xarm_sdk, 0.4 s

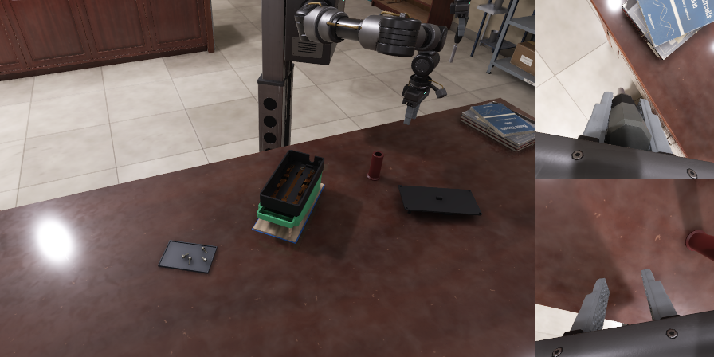R 453 -310 180, -1 0 -100, -40 -92 0, 40. L 618 181 331, 23 -4 -97, -14 -99 0, 29. Base. Camera 302 -1624 922, -21 74 -64, 96 27 0
right.set_servo_cartesian([453.2, -310.3, 179.5, -179.9, 0.4, -23.7])
right.set_gripper_position(310)
left.set_servo_cartesian([618.2, 181.2, 331.3, 179.8, -13.6, -8.1])
left.set_gripper_position(224)
base.move(0.0, 0.0, 0.0)

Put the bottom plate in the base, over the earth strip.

right.set_servo_cartesian([480.5, -363.6, 168.9, -180.4, 0.5, -49.2])
left.set_servo_cartesian([617.8, 180.7, 332.7, 179.8, -13.6, -8.1])
left.set_gripper_position(0)
